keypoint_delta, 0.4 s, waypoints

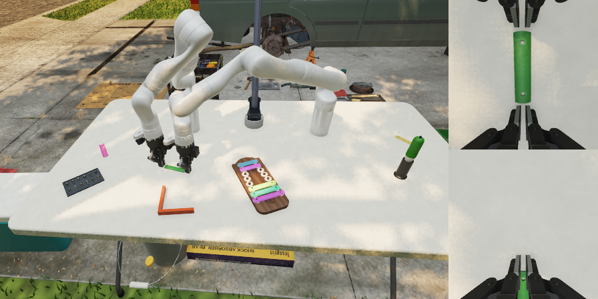R -305 763 882, 3 100 -1, 35 0 94, 7. L -182 764 838, -3 100 2, 34 0 94, 7. Camera 790, -2 62 78, 100 3 0

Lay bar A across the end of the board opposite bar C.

R506500498498500495501500503 L493500503502500503499500495
